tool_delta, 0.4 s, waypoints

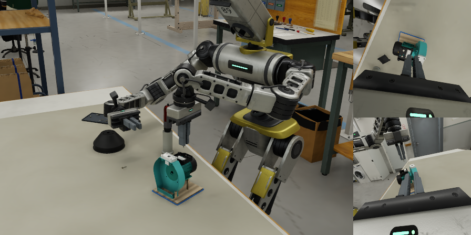R -137 552 1264, 54 -3 -84, -84 0 -54, 10. L 26 529 1104, 0 100 0, -64 0 -77, 6. Base. Camera 724, 0 38 93, 100 -1 0

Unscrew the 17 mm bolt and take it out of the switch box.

R500500504500500500499 L498500500500500503499 B500500500
